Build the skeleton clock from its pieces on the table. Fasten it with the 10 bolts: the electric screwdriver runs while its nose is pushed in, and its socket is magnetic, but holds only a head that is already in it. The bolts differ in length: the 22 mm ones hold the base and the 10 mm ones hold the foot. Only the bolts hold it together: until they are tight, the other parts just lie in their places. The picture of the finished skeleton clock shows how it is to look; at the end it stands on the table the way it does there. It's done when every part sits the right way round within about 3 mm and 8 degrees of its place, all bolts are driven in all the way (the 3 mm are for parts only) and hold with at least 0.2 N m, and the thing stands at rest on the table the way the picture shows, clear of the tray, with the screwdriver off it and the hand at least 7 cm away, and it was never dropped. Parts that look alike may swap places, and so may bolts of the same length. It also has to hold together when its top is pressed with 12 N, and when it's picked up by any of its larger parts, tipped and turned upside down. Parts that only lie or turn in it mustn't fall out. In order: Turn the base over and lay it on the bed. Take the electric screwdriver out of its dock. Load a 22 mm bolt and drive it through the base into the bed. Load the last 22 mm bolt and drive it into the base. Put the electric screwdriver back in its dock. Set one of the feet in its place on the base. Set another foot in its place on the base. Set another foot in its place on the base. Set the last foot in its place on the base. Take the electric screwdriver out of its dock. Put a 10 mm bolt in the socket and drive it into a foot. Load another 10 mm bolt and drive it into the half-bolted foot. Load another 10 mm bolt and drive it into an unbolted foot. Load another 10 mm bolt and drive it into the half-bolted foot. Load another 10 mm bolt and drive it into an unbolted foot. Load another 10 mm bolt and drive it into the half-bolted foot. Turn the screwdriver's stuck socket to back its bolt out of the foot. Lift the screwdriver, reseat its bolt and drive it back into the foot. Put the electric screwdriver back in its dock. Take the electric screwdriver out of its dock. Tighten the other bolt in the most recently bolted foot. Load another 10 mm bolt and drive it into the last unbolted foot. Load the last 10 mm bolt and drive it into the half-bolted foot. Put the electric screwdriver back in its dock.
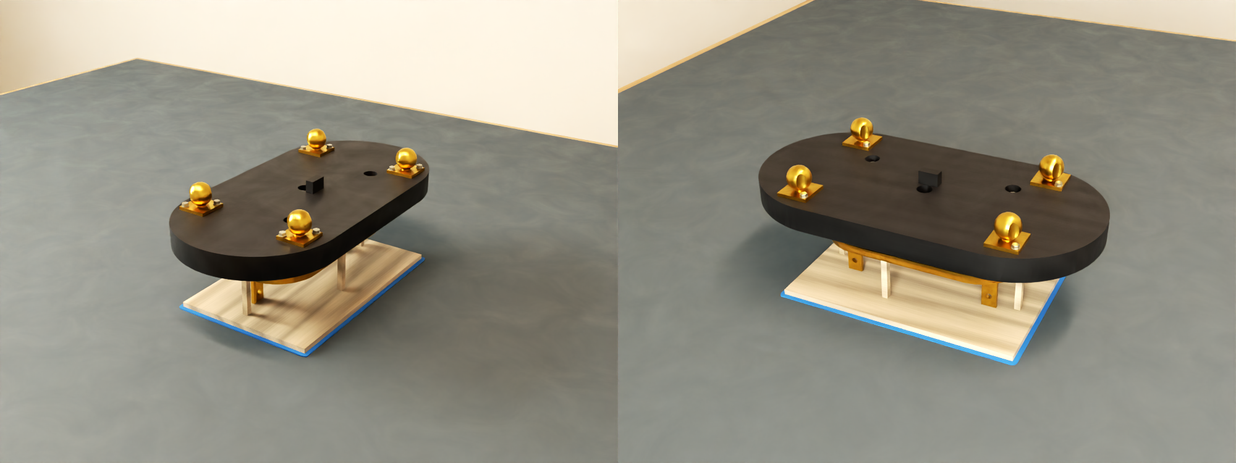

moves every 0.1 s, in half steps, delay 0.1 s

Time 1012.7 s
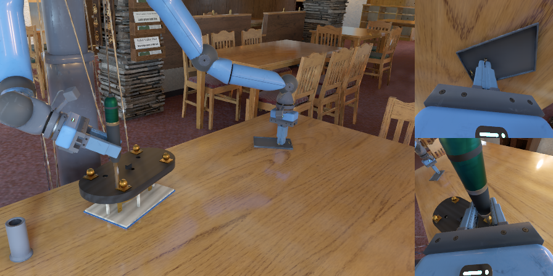C523 R452588453588545517518502402030e368573516 L579639588500600499418501558002e502559589

R502498498
hold
hold
hold
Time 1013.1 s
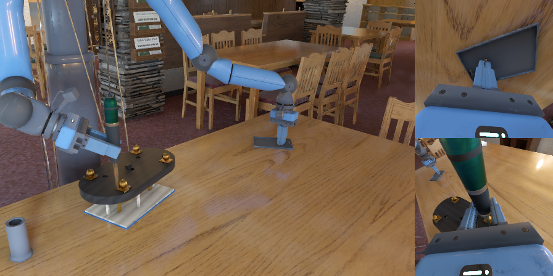C523 R452589453588544517518502402030e368573515 L579639588501600499418501558002e502559589

hold
hold
hold
hold
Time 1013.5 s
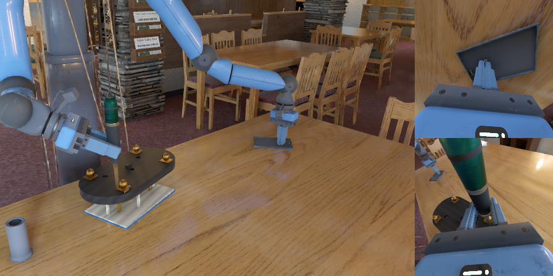C523 R452589453588545517518502402030e368573515 L579639588501600499418501558002e502559589

hold
hold
hold
hold
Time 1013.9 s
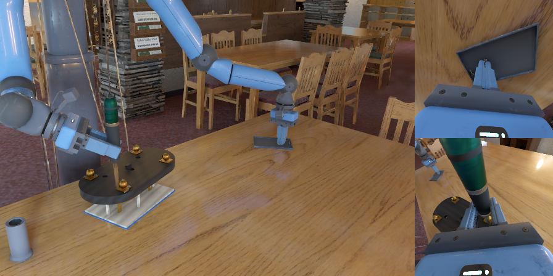C523 R452589453588545517518502402030e368573515 L579639588501600499419501558002e502559589

hold
hold
hold
hold
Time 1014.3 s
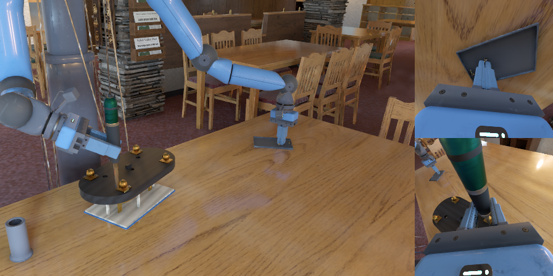C523 R452589453588545517518502402030e368573515 L579639588501600499419501558002e502559589

hold
hold
hold
hold
